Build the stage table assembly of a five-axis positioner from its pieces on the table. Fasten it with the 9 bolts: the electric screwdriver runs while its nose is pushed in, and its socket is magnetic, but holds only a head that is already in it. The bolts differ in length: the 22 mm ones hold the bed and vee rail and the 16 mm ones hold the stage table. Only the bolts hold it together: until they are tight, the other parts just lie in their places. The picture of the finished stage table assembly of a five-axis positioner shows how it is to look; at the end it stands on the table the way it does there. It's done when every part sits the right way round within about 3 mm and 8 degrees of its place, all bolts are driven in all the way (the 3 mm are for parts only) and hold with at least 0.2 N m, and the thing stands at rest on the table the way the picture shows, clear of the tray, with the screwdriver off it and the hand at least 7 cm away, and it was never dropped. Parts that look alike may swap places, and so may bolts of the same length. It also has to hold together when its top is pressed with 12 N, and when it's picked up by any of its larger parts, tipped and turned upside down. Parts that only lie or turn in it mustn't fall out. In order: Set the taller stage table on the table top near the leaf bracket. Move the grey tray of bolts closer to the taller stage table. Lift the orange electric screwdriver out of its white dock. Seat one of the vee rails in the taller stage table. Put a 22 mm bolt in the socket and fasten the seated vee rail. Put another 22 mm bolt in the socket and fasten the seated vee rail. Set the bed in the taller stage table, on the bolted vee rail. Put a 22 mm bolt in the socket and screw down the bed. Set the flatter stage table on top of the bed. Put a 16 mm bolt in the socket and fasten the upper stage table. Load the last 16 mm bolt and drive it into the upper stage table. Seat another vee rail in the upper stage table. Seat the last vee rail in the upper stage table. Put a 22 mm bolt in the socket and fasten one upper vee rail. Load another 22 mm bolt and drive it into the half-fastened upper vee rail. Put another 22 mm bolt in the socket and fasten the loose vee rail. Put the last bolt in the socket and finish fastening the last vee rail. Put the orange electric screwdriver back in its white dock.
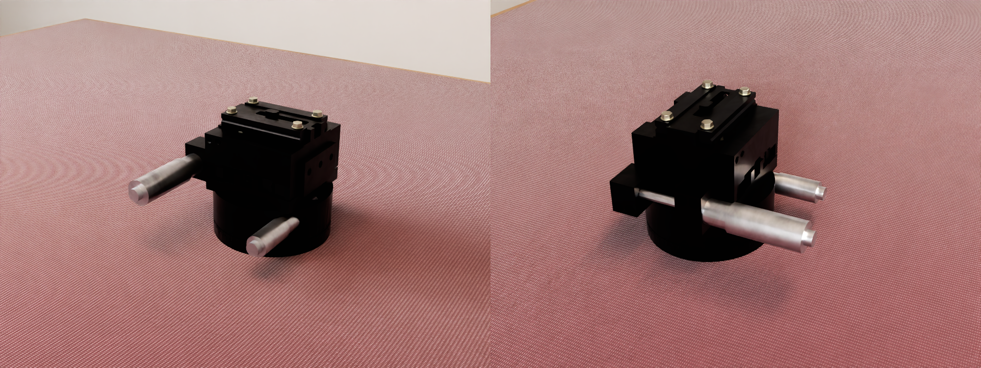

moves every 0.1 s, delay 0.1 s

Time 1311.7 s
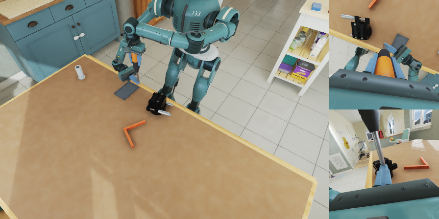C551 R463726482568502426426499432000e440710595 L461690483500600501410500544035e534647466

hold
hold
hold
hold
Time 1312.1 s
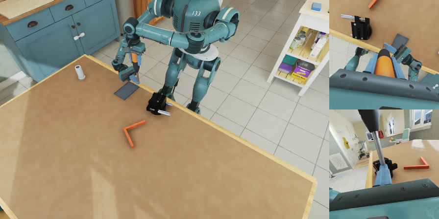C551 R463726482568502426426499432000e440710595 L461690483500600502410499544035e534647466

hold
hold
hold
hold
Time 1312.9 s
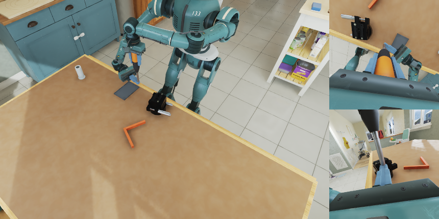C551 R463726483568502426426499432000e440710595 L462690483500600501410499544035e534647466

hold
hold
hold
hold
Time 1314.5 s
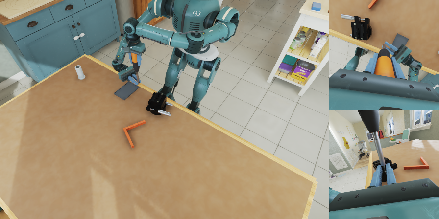C551 R463726483568502426426499432013e440710595 L461691483500600501410500544035e534647466

R487499514
R489499511 L501498499
R492499508 L503497497500504500500
R495500506 L506496493500510500500
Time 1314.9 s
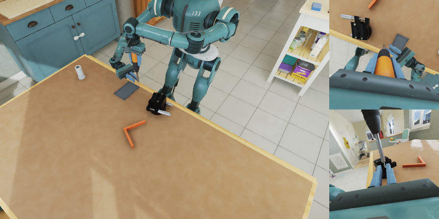C551 R458726488568502426426499432013e438708599 L461690483500600501410499544035e534647466

R497501504 L510498487500519500500
R498501502 L515500482500527500500
R499500501 L519501478500532500500
L520501476500535500500
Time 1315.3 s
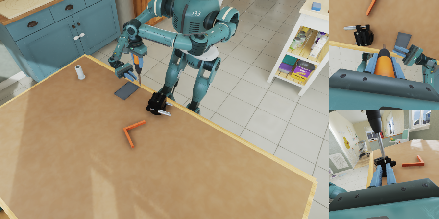C551 R456726490568502426426499432013e438708600 L466690477500600501425499566035e539647462

L520501475500537500500
L521502475500538500500
L520501475500537500500
L519501476500535499500
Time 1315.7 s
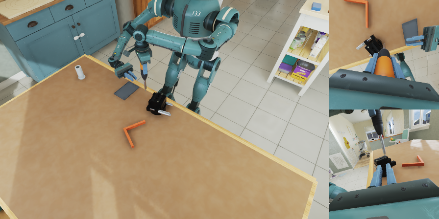C551 R456726490568502426426499432013e438707600 L475691467500600501471499596035e549649455

L516501480500531499500
L514502484500526500500
L510501488500518500500
L506501492500512500500
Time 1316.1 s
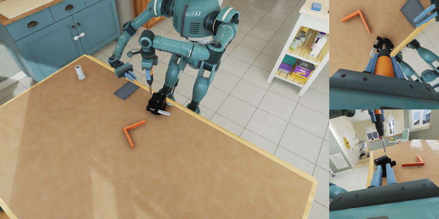C551 R456726490568502426426499432013e438707600 L483692457501600500520499598035e557651451

L503503496500507500500
L501505499
L501504500
L500502500500500500500
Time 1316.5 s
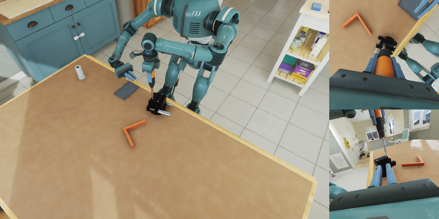C551 R456726490568502426426499432013e438707600 L484694456501600500529499596035e558652450

L500500500
hold
hold
hold
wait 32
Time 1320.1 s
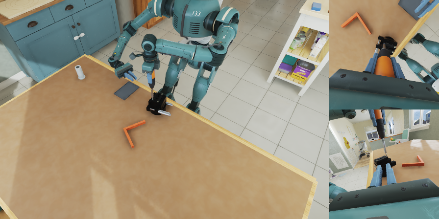C551 R456726490568502426426499432013e438707600 L484695456501600500529499596035e558652450

hold
hold
hold
hold
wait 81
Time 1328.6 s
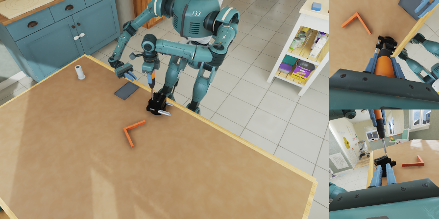C551 R456726490568502426426499432013e438707600 L484695456501600500529499596035e558652450

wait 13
L500499500
L500500500
L500502500
L500502500
L500502500
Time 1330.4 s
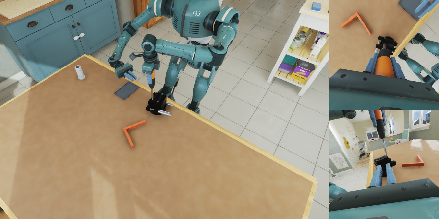C551 R456726490568502426426499432013e438707600 L484696456501600500529499596035e558652450

L500502500
L500503500
L500503500
L500504500
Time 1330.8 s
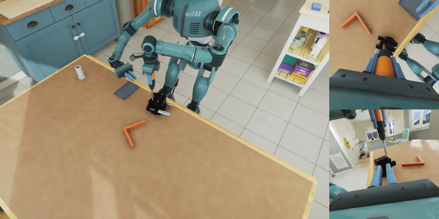C551 R456726490568502426426499432013e438707600 L484697456501600500529499596035e558653450

L501504500
L501504500
L500504500
L500503500
